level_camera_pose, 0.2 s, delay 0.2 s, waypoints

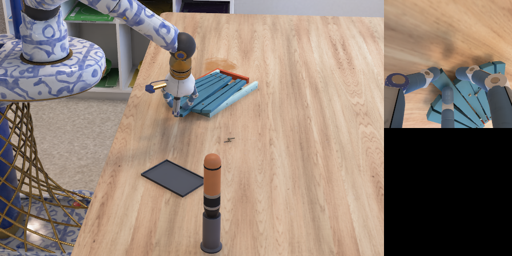R -42 859 1690, -6 92 39, 13 -38 92, 27, tips 0 -22 147, 18 11 146, -19 10 146. Base. Camera 903, 0 48 88, 100 0 0
R489715673494592539513462592027t500500500i500500500m500500500 B500500500

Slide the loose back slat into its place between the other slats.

R491715674494592539513462592027
